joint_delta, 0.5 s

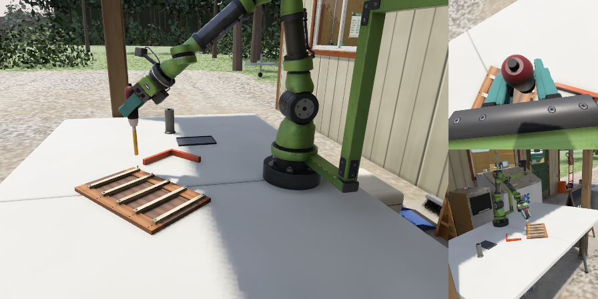R joints 3 5 -5 125 -80 13 -96, 455 -107 197, 68 -30 -67, -40 -92 0, 35. Camera 393 787 382, -22 -92 -33, -97 22 2

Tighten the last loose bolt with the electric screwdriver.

R471541327505507127433490
